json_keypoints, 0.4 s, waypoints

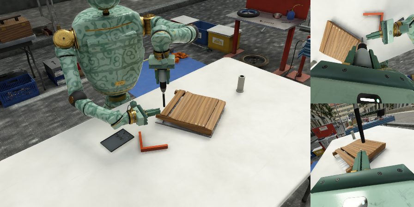R 519 82 141, 0 99 -11, 100 0 0, 2. L 531 113 310, 0 0 -100, -50 -87 0, 36. Base. Camera 1468 -292 893, -77 30 -57, 40 92 -6
{"right": {"points": [519.2, -37.6, 154.8, 508.1, 81.6, 141.4, 530.0, 81.6, 141.4]}, "left": {"points": [530.7, 113.0, 429.8, 516.7, 89.0, 309.8, 544.8, 137.6, 309.9]}, "base": [0.0, 0.0, 0.000]}

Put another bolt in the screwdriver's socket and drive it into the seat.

{"right": {"points": [519.6, -37.6, 155.3, 508.6, 81.5, 141.6, 528.6, 81.7, 141.7]}, "left": {"points": [520.6, 91.0, 431.1, 509.1, 71.3, 311.1, 532.3, 111.4, 311.2]}}
